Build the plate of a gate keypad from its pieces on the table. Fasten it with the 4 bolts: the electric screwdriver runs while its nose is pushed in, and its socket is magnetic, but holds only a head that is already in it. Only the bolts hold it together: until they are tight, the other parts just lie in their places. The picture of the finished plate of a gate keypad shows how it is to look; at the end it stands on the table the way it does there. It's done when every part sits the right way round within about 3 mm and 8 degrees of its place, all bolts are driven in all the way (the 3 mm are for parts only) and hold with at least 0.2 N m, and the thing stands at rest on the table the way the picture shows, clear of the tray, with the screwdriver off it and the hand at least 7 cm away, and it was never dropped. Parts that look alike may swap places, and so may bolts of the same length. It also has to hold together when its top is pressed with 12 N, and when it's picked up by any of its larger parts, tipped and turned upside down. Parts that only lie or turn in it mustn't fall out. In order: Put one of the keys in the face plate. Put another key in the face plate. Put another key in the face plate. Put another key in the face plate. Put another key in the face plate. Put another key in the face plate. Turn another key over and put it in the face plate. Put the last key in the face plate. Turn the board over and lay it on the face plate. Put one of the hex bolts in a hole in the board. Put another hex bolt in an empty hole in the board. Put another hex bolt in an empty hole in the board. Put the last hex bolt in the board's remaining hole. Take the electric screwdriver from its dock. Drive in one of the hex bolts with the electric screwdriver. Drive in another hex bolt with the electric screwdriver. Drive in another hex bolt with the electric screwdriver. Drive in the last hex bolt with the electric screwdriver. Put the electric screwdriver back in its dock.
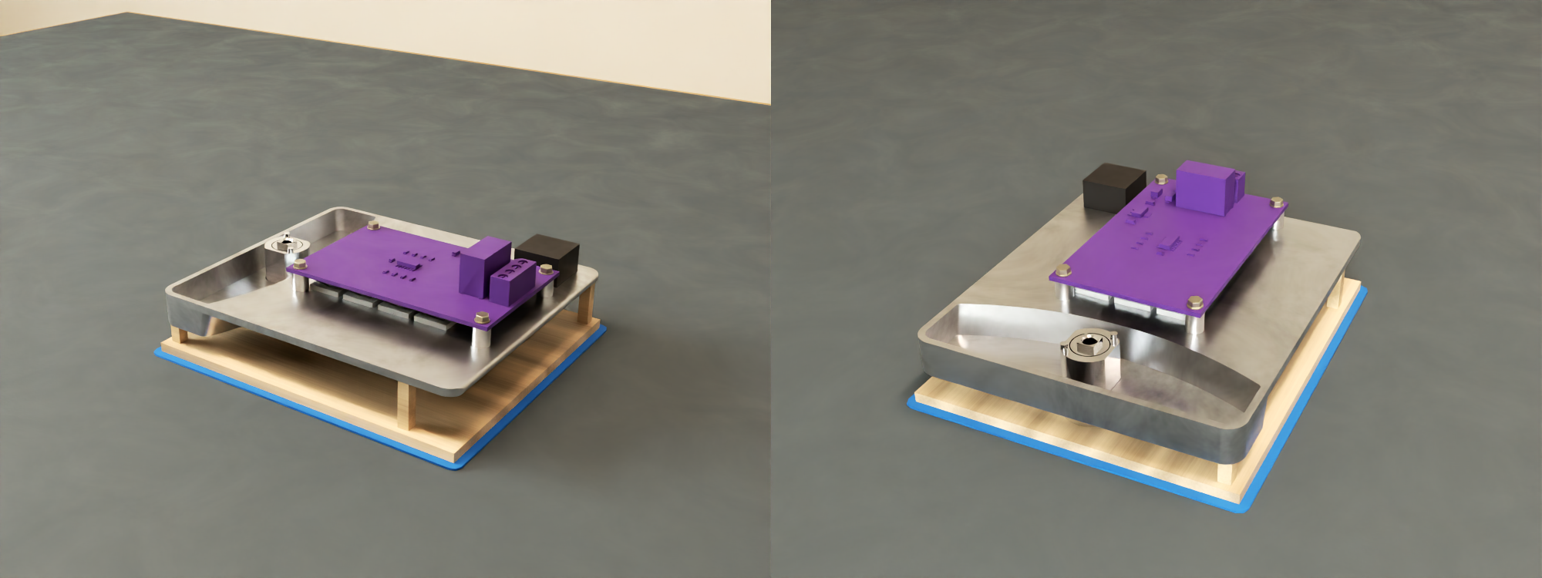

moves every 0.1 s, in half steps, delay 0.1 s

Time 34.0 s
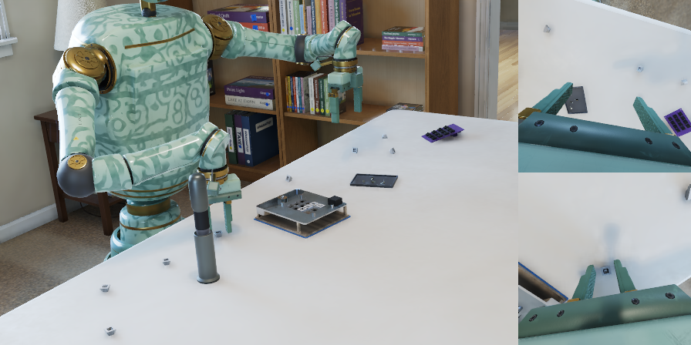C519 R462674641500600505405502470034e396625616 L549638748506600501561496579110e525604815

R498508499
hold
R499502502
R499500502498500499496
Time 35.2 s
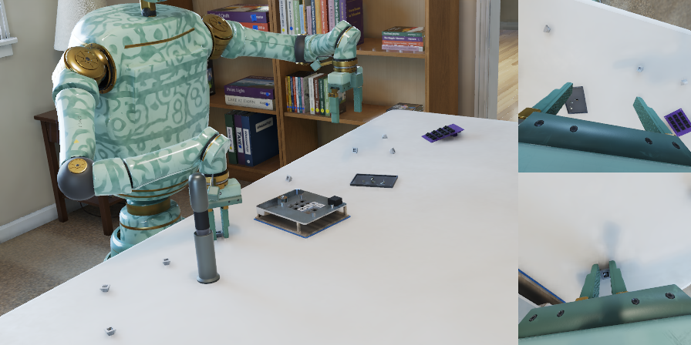C519 R462676641500600504405502470018e395626616 L549638748506600501561496579110e525604815

R500498500
R500498500500500500496
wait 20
R503492503500498500500
R516478509
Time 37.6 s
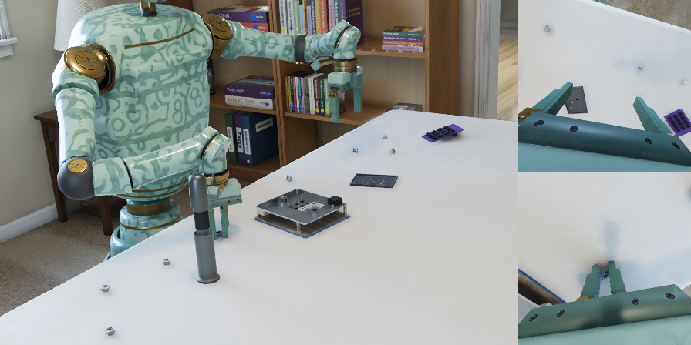C519 R462675641500600504405502470016e396626616 L549638748506600501561496579110e525604815

R536466517500492500500
R563462526500482500500
R585462535500474500500
R595466542502468501500
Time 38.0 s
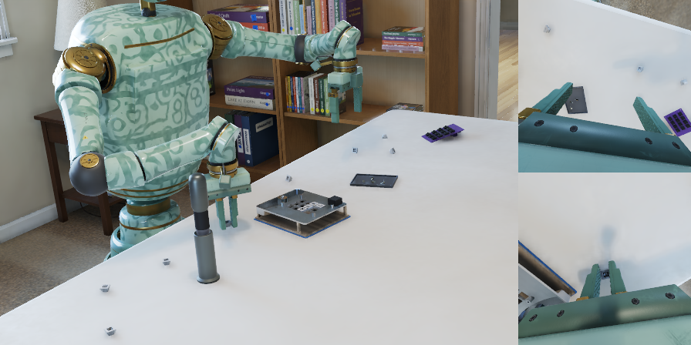C519 R472669645500600505408502461016e411623618 L549638748506600501561496579110e525604815

R596470544503466499500e598494545
R600472542501468498500
R593480537499470497500
R580494531499476497500
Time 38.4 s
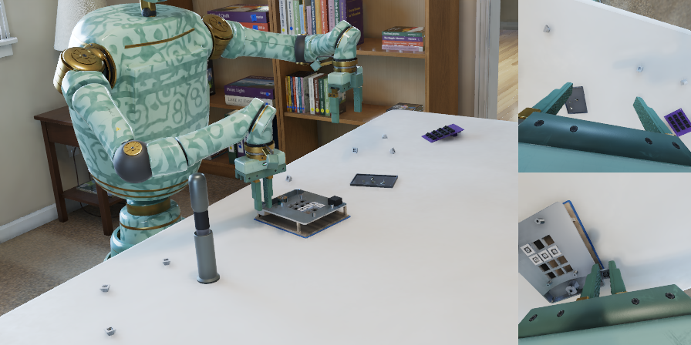C519 R494662653498600505420501440016e431620628 L549638748506600501561496579110e525604815

R561504525501482498500
R535512515
R515514506499496497500
R506512502
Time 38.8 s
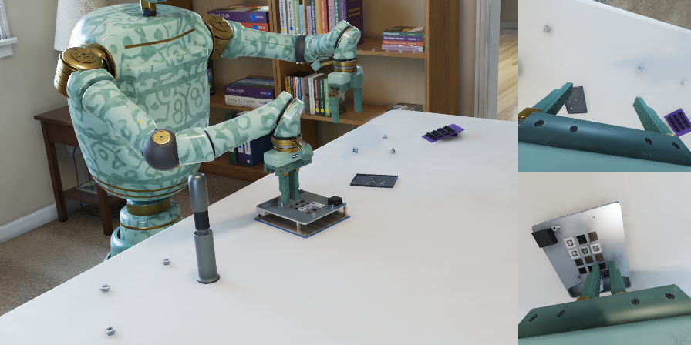C519 R505664657497600505427502431016e439620636 L550639748506600501561496579110e525604815

R504506502501500498500
hold
hold
hold
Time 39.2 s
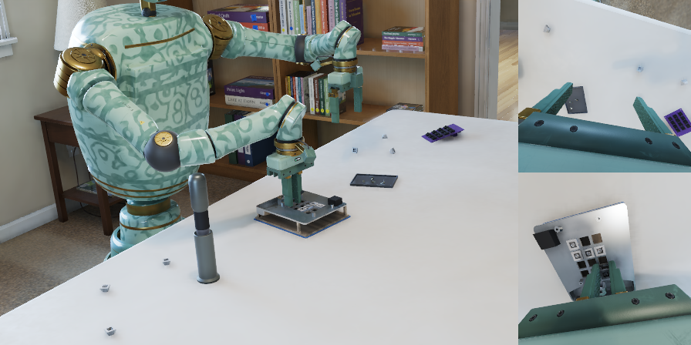C519 R506665658498600505428502431016e439621636 L549639748506600501561496579110e525604815

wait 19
R497500503
R498500506
R497500507498500499500
R498500506
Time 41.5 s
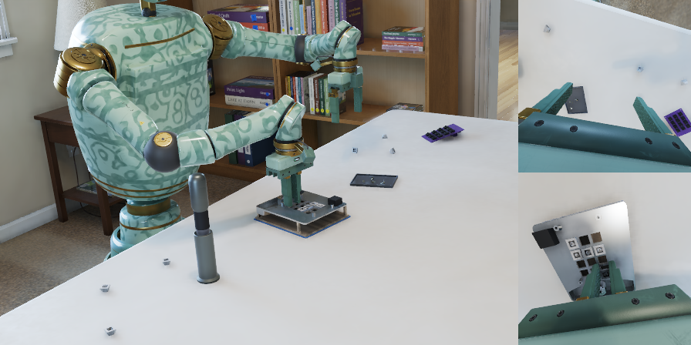C519 R506665658498600505428502431016e439621636 L549638748506600501561496579110e525604815

R498504504e498512506
R499508502
R497508501
R497506501
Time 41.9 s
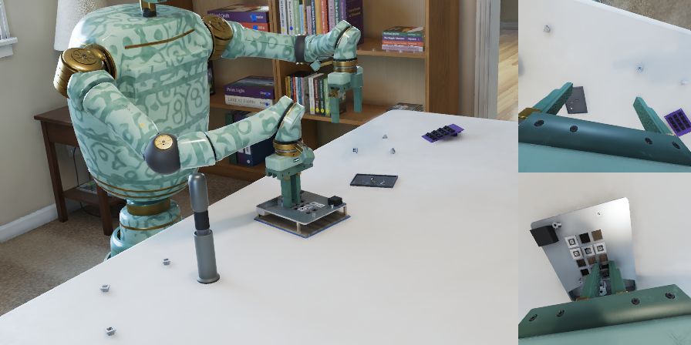C519 R506667659498600505428502431016e439623637 L550639748506600501561496579110e525604815

R497506501
R500498500
hold
hold
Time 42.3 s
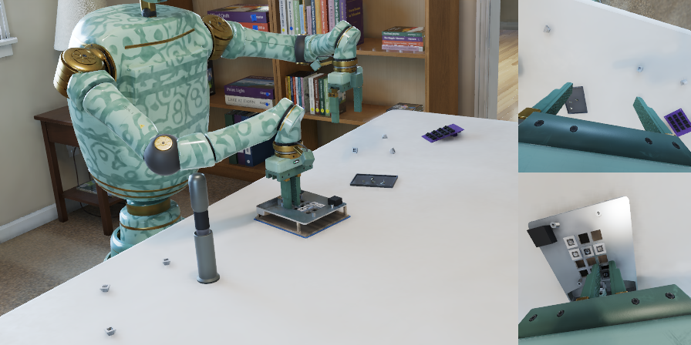C519 R506667659499600505428502431016e439623637 L550639748506600501561496579110e525604815

R497500501
hold
hold
hold
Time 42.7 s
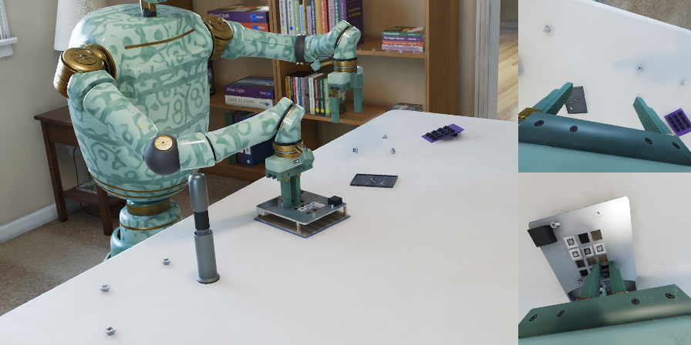C519 R506667659499600505428502431016e438623637 L549638748506600501561496579110e525604815

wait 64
R500496500
hold
R501498498
R501498498
R501498498
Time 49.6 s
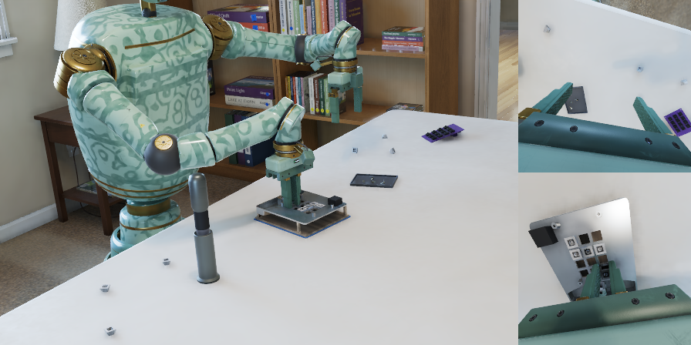C519 R506667659499600505428502431016e439623637 L549639748506600501561496579110e525604815

R500500500
R500502500
R498504499
R498504499
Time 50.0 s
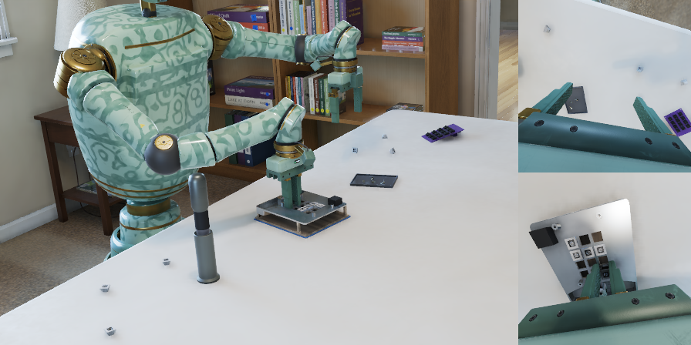C519 R506667659498600505428502431016e439623637 L549639748506600501561496579110e525604815

hold
R500498500
hold
hold
hold
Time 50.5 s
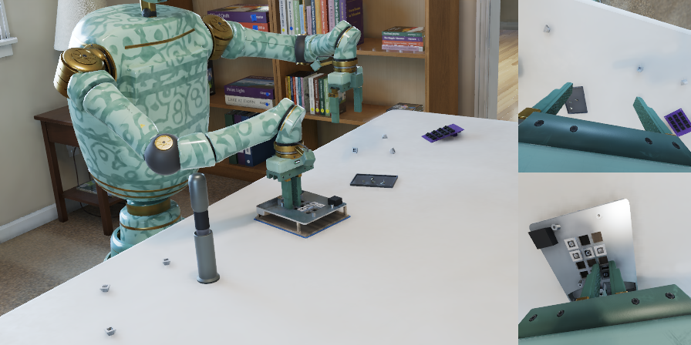C519 R506667659499600505428502431016e439623637 L549638748506600501561496579110e525604815

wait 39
R498500499500500500515
hold
hold
R499500502500500500487
R499498502500500500491
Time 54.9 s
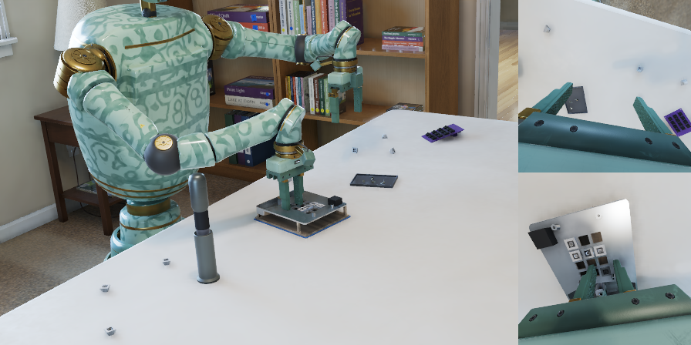C519 R506667659499600505428502431027e439623637 L549638748506600501561496579110e525604815

hold
R500496500
R500492500
R500490500
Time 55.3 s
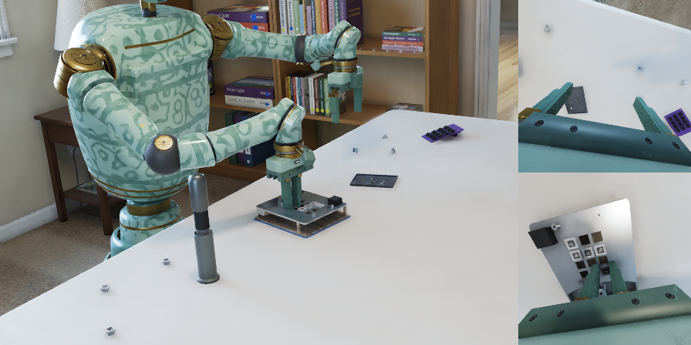C519 R506667659498600505428502431022e439622637 L549638748506600501561496579110e525604815

R498490499
hold
hold
hold
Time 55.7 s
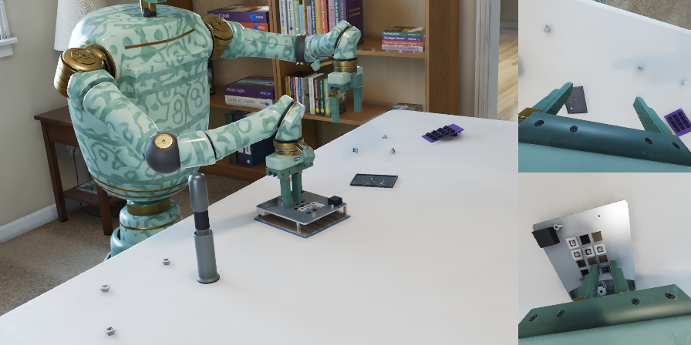C519 R506665659498600505428502431022e439622637 L549638748506600501561496579110e525604815

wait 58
R498496499501500498504
R486484492501502498500
R471472481500504500500
R446472462499508502500
